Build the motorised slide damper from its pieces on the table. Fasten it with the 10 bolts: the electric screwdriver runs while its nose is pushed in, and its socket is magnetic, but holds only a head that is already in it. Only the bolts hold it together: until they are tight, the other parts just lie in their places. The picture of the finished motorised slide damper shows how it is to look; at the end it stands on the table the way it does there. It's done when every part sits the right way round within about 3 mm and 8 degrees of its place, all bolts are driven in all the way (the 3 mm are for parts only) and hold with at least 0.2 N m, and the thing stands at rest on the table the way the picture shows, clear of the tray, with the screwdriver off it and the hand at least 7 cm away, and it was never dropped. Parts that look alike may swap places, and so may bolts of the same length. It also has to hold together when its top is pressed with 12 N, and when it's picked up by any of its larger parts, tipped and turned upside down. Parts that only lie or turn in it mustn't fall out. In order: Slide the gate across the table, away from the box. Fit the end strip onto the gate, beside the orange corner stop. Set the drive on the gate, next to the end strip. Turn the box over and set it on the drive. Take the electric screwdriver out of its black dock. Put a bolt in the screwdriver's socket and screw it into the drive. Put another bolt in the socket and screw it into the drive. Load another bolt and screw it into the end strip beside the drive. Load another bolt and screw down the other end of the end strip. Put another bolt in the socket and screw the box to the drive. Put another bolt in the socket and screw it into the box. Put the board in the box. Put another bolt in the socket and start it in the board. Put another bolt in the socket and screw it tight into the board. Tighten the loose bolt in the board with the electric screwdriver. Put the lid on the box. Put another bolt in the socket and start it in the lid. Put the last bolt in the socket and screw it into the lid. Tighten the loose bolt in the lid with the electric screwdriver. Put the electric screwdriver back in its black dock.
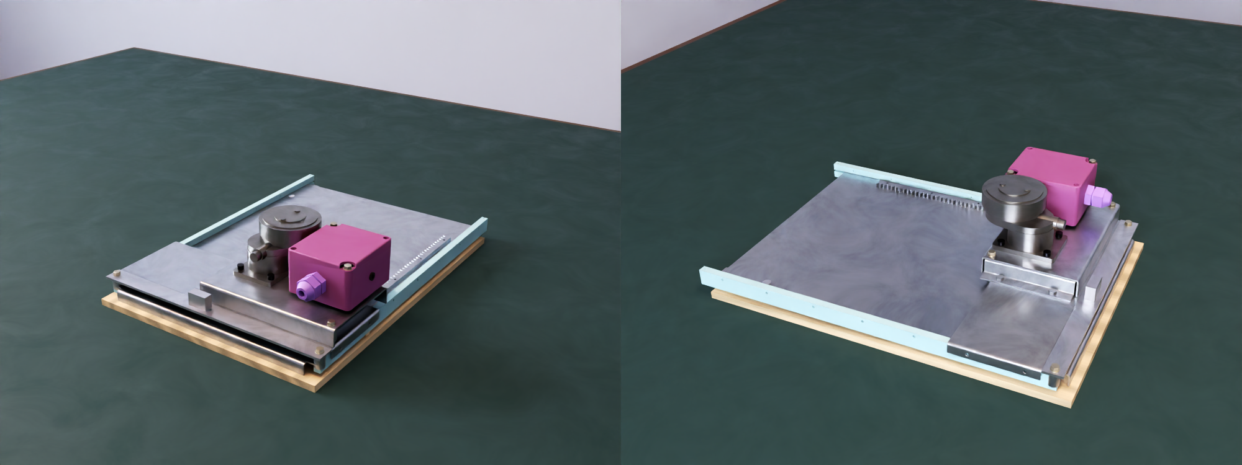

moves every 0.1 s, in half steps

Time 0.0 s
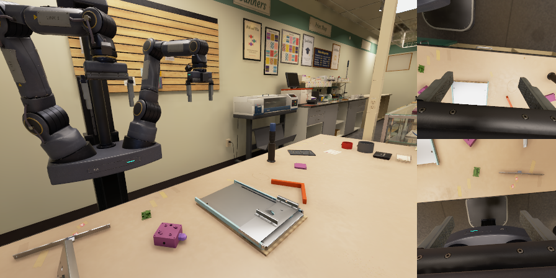C514 R418508402500600500420499441110e342439416 L486509480499600500580500560110e424441526

R497498500 L497498500
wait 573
L498502499500498500460
L505512493500486500460
L510526485500470500460
L519542477500448500500
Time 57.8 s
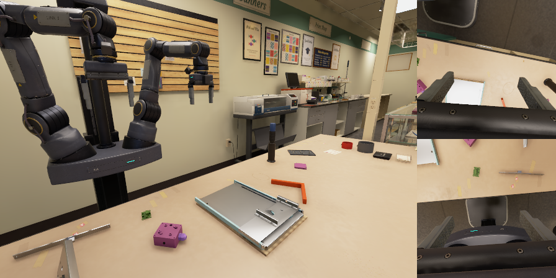C514 R418508402500600500420499441110e342439416 L487513477499600501570500571100e426440524

L525554471500434500460
L530562468500424500460
L530566465500418497460
L531568463500414497468
L530568465498414499500
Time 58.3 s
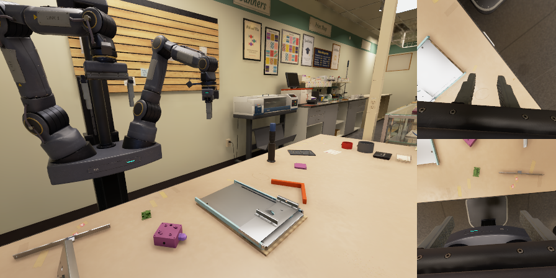C514 R418508402500600500420499441110e342439416 L496530468499600501506499600032e439441515

L529568467498416499500
L526570467500416500500
L528570468501416498500
L533568467500414497500
L535570468500414497500
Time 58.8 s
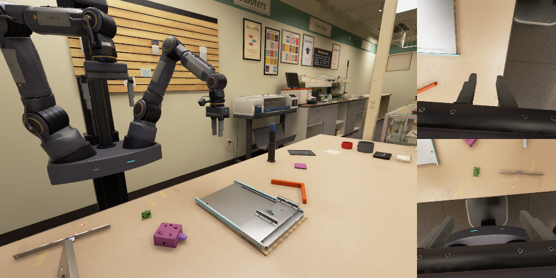C514 R418508402500600500420499441110e341439416 L505549459499600501434499575032e454445503

L535570468498416499500
L533568467498416499500
L530566465498416499500
L532568462501414498500
R497500500 L534568463501416498500
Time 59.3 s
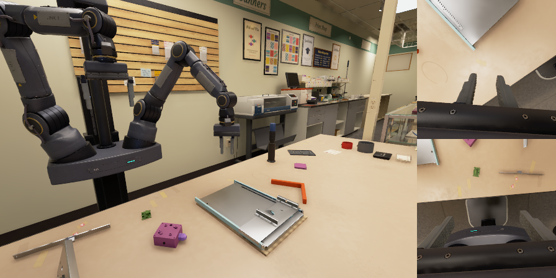C514 R418508402500600500420499441110e341439416 L514568450499600501400499508032e467455486

L534568463498416499500
L534568463498416499500
L530562468501422498500e531554443
L527558473501432498500
L520544482498454499500
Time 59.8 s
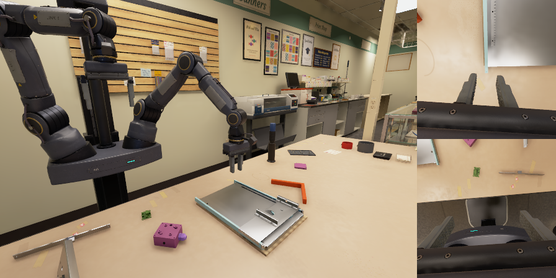C514 R418508402500600500420499441110e341439416 L523585442499600501418500443032e476468470

L510534490498476499500
L502516497
L498504499
hold
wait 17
L497508500
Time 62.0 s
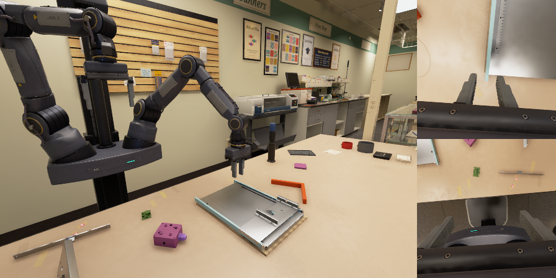C514 R418508402500600500420499441110e341439416 L524588441499600501421500439032e477472468

L496522499
L496526499
L497522500
L499518502
L497514500
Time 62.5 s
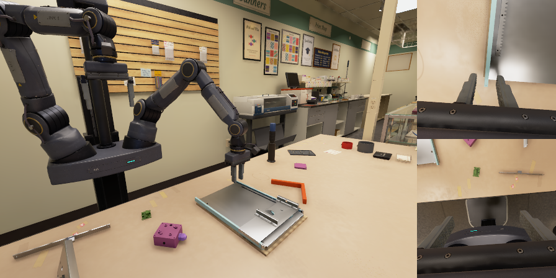C514 R418508402500600500420499441110e341439416 L523594441499600501421500439032e479476466

L497510500
hold
hold
L497496500500500500468
hold
